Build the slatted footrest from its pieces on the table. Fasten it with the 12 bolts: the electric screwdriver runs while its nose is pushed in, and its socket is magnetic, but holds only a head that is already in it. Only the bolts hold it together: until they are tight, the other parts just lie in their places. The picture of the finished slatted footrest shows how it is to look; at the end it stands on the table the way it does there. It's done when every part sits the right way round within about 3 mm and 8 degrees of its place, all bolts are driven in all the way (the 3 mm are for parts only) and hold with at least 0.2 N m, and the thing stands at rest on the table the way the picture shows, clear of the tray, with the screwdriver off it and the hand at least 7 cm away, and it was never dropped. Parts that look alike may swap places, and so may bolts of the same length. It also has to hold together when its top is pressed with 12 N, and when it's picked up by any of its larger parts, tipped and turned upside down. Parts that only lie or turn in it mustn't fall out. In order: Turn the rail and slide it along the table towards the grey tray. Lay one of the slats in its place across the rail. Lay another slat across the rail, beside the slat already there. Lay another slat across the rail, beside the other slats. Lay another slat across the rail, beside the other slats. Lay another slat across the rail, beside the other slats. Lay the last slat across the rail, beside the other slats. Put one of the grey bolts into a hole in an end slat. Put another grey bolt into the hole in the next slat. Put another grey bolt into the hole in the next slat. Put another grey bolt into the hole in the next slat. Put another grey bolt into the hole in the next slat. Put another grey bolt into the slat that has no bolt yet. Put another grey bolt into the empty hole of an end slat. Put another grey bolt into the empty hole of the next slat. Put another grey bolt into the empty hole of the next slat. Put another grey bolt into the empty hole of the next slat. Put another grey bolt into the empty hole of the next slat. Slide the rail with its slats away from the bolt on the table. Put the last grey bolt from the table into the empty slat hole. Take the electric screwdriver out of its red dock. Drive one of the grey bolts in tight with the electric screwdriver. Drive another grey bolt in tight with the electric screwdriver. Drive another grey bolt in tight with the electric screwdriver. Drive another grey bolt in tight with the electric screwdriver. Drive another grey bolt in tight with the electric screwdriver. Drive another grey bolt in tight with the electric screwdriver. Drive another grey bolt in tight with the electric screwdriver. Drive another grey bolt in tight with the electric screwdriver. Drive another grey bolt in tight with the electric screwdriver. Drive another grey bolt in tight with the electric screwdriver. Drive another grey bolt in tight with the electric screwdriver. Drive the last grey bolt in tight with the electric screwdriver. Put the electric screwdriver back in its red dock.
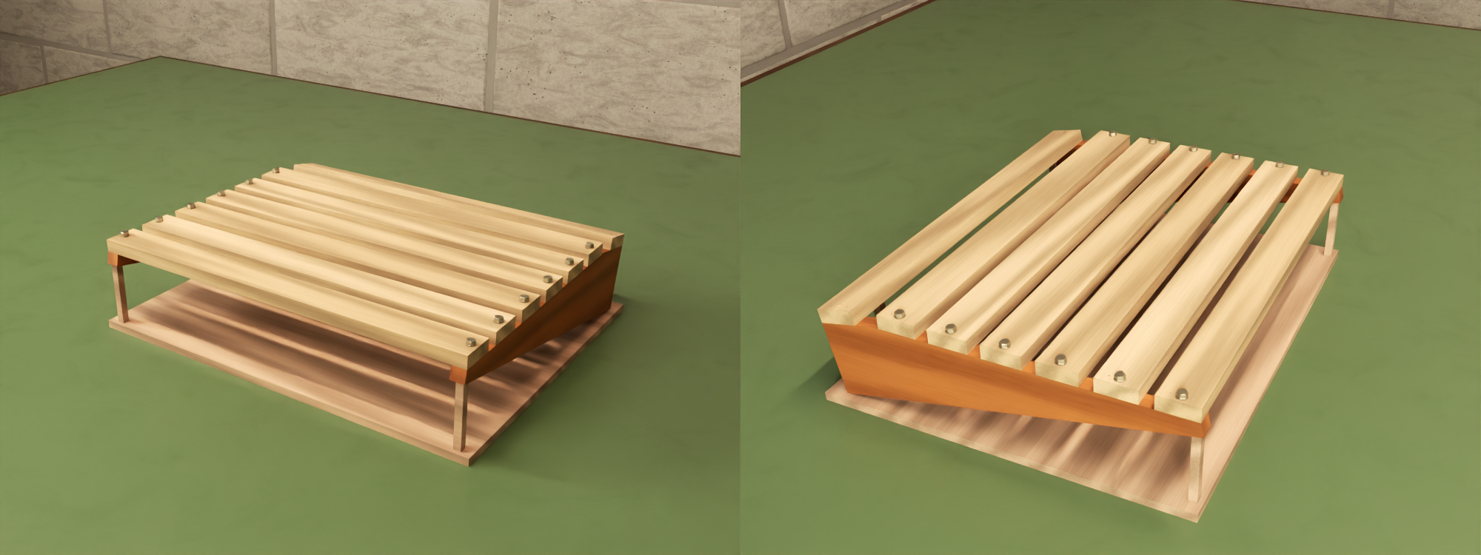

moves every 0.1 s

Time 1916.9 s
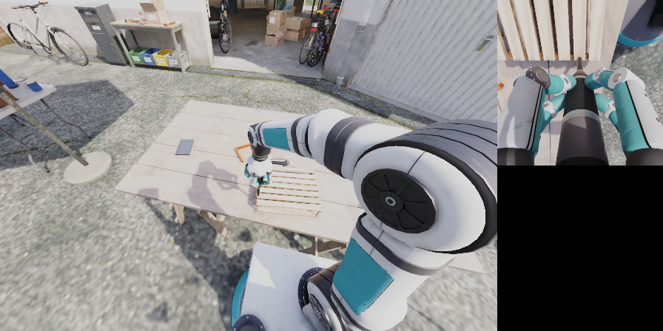C551 R511651347502600499413501451029t500478645i522493645m513518645r487517644l479493645e542534267 E513551

R501503499t503527482
R501503499t503527483m479465467
R501503499t503527482
Rt503527482
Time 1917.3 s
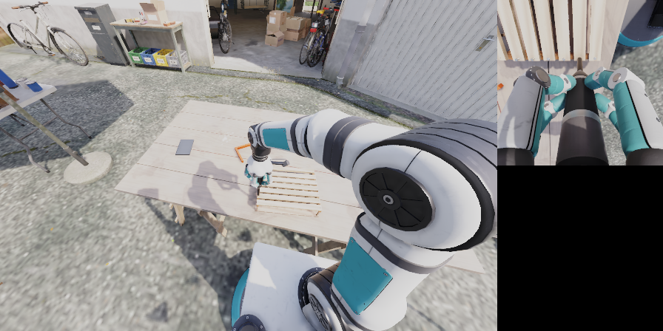C551 R511651347502600499413501451029t500478645i522493645m513518645r487517644l479493645e542534268 E513551

Rt503527482
Rt503527482
R501503499t503527482
Rt503527482
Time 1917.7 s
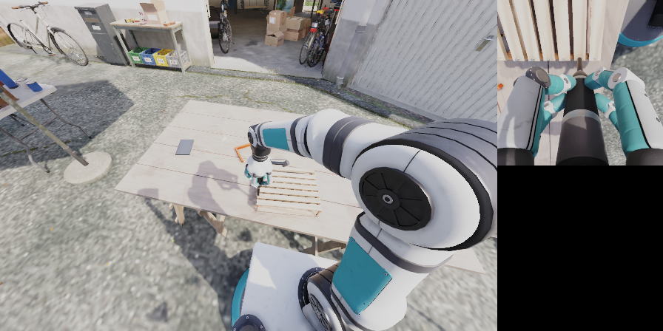C551 R511652347502600499413501451029t500478645i522493645m513518645r487517644l479493645e541534268 E513551

Rt503527482
Rt503527482l530509478
Rt503527482
Rt503527482
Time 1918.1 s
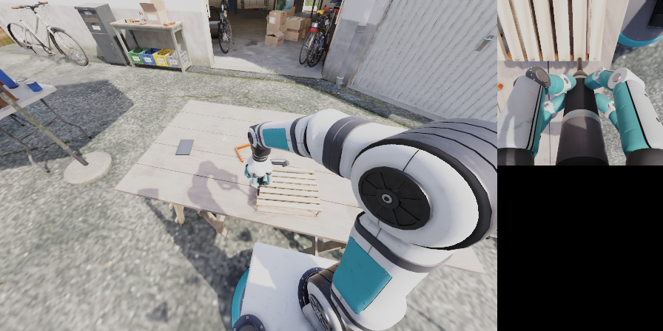C551 R511652347502600499413501451029t500478645i522493645m513518645r487517644l479493645e541534268 E513551

Rt503527482
R501503498t503527482r523472472
Rt503527482
Rt503527482
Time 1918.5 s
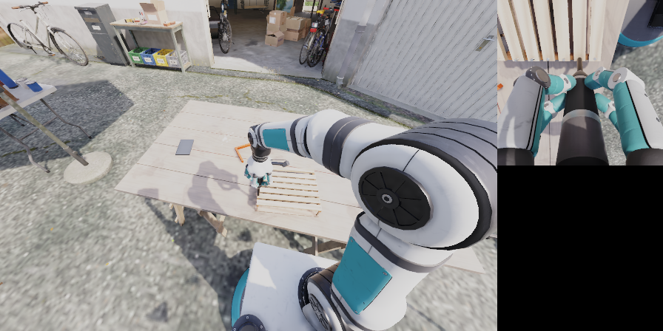C551 R511652347502600499413501451029t500478645i522493645m513518645r487517644l479493645e541534268 E513551

Rt503527482
Rt503527482
Rt503527482
Rt503527482
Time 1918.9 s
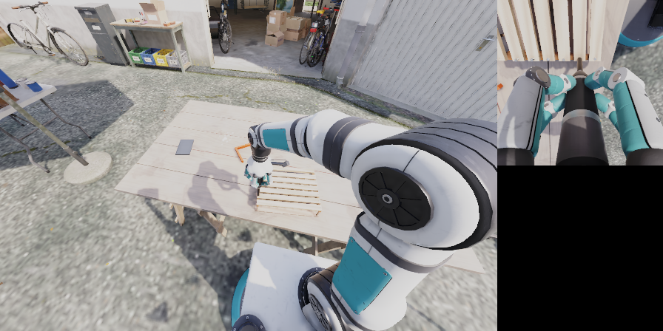C551 R511652347502600499413501451029t500478645i522493645m513518645r487518644l479493645e541534268 E513551

Rt503527482
R501503499t503527482
Rt503527482
Rt503527482
